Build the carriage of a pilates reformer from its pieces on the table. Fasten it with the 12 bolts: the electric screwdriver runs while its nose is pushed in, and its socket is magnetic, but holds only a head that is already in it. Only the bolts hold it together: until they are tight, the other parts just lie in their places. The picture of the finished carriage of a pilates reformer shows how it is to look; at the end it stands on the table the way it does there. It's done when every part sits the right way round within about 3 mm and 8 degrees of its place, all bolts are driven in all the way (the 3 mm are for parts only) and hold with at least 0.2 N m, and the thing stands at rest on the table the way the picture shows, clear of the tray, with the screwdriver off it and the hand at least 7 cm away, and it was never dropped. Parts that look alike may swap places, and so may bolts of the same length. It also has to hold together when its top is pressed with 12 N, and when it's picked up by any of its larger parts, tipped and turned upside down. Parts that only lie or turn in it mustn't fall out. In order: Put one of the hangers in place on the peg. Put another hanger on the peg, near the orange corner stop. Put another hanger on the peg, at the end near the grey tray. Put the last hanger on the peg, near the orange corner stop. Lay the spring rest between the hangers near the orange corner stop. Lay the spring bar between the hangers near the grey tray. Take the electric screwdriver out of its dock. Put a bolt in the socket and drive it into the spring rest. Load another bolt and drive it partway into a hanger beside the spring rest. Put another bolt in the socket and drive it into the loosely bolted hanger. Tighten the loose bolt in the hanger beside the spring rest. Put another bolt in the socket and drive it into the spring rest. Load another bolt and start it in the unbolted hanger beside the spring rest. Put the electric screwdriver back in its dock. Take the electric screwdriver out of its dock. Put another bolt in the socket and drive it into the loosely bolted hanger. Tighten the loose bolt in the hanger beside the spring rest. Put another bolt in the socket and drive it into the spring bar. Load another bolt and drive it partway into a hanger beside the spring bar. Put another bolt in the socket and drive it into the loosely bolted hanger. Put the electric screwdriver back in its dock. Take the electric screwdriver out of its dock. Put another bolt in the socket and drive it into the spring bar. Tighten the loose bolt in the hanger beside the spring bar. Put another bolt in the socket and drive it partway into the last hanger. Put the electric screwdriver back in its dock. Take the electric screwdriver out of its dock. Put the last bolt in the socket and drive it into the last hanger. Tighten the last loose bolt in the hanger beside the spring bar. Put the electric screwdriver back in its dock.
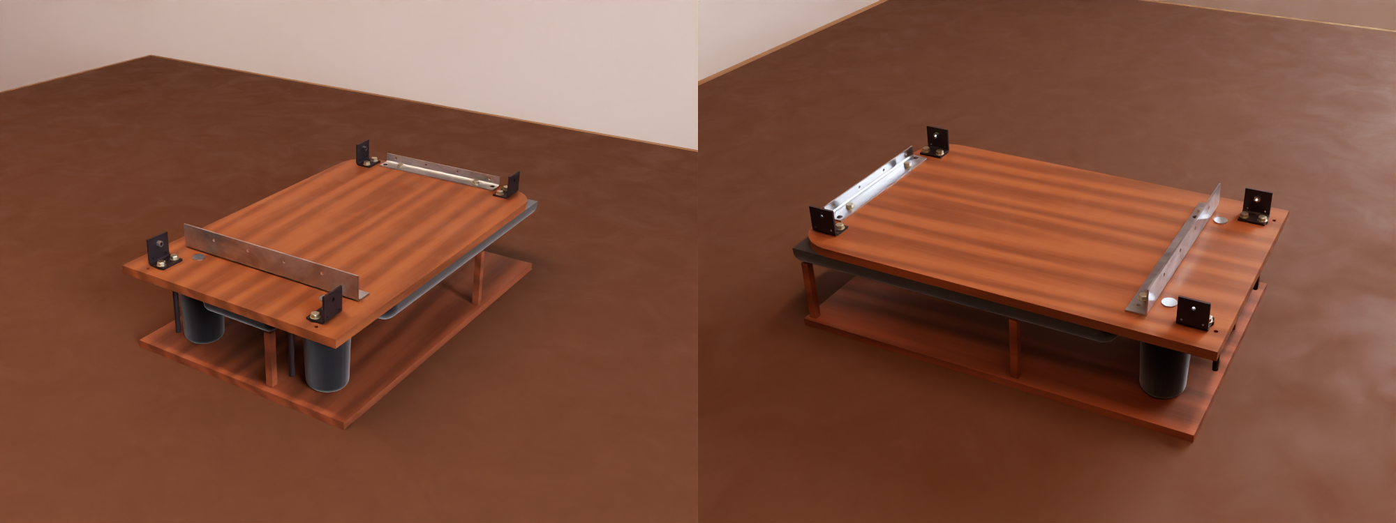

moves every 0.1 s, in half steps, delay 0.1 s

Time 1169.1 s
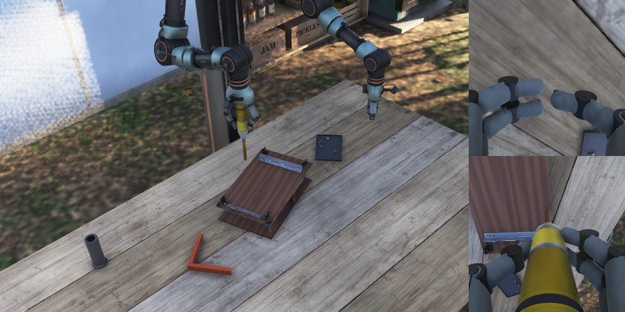C539 R479750590501600501413501549024t500479645i512521646m488519646e421709642 L597801663501600500478500403006t500512629i512489631m488489631e548710716

L501500503 B499436499
B499438499
B500441499
B500448499
